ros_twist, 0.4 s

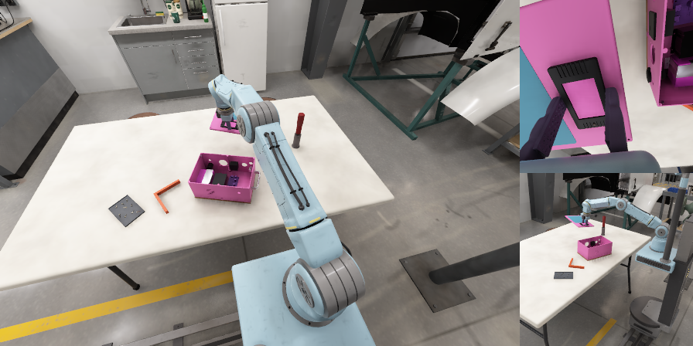R 763 118 996, 9 -5 -99, -92 37 -10, 48. Base. Camera 14 165 1561, 61 -16 -78, -25 -97 0

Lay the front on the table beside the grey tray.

twist: {linear: {x: -0.013, y: 0.031, z: 0.000}, angular: {x: 0.19, y: -0.08, z: -1.28}}
gripper: {position: 0.038}
cmd_vel: {linear: {x: 0.000, y: 0.000}, angular: {z: 0.000}}
